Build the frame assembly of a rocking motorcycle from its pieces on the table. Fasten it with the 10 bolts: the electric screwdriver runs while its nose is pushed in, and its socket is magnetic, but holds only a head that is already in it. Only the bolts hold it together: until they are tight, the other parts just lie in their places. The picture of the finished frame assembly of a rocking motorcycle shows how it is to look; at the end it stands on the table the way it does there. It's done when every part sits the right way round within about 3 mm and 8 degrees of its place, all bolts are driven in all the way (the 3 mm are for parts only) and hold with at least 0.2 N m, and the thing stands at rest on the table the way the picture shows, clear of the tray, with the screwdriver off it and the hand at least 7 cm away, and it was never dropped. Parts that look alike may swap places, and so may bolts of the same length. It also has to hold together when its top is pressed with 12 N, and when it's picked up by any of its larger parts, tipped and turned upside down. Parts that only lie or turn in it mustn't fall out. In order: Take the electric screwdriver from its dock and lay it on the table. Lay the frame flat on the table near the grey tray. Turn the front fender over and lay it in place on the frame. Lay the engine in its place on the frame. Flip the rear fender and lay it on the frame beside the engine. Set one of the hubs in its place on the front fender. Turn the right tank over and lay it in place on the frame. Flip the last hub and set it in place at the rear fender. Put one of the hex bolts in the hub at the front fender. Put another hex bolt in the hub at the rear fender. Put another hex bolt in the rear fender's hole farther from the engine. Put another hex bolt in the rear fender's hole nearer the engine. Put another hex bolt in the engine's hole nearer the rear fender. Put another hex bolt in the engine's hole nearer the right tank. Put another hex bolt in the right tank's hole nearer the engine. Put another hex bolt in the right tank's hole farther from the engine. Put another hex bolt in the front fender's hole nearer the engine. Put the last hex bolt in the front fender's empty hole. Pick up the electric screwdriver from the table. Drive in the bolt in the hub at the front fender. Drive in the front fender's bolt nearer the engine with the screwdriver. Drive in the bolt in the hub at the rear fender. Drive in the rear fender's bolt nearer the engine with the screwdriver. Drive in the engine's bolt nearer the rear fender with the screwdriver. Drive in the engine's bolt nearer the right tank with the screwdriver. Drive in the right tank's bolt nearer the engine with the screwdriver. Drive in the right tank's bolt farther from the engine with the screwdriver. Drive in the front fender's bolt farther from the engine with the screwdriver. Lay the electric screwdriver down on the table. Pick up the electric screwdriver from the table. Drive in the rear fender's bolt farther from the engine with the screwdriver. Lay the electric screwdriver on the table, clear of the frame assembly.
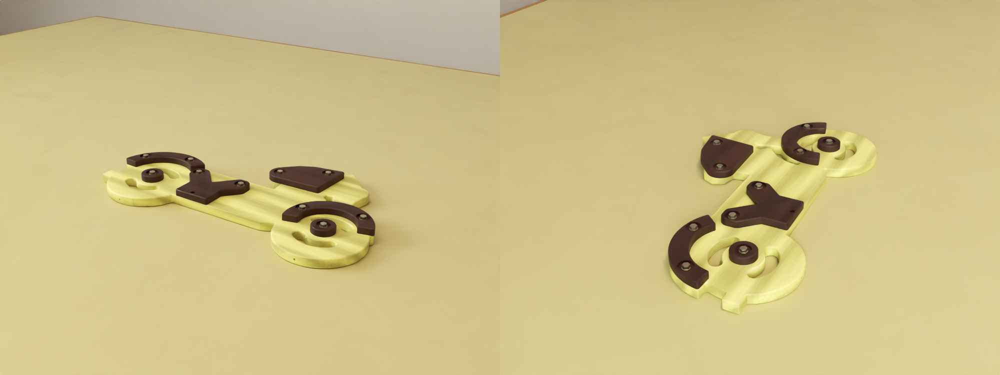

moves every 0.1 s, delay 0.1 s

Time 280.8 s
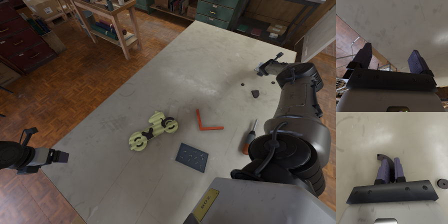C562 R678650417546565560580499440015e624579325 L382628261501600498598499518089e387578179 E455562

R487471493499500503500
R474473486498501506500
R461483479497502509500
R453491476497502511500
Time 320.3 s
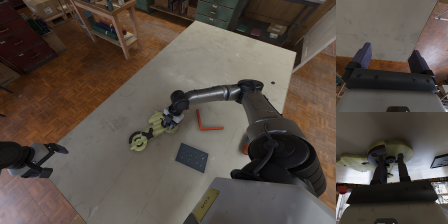C562 R502651306472590468577502436028e595608333 L383629261498600500439499421091e388584179 E455562

R501478501
R501476501
R500481500
R499489500
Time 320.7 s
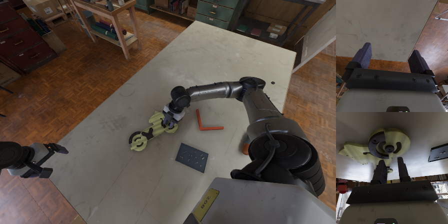C562 R503643306471590468577502436028e595605334 L383629261498600500439499421091e388584179 E455562

hold
hold
hold
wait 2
R500499500
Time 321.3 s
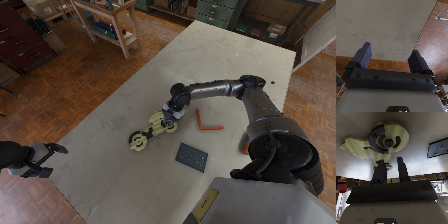C562 R503641306472590468577502437028e595604335 L383629261498600500439499421091e388584179 E455562

R500495500e501494501 L500496500e499492500
R500489500e501487501 L500489500
R500481500e501480500 L500480500e500480500
R500476500e501475500 L500475500e500476500
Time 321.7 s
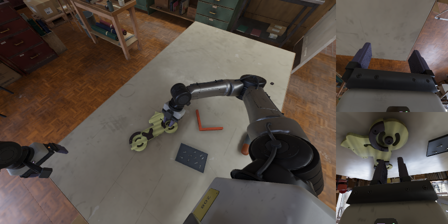C562 R503640306472590468577502437028e595604335 L383628261497600500439499421091e388584179 E455562

R500472500e501470500 L500472500e500471500
R500469500e500468500 L500469500e500468500
R500467500e501467498 L500468500e501467500
R500468500e501468497 L500469500e501468500
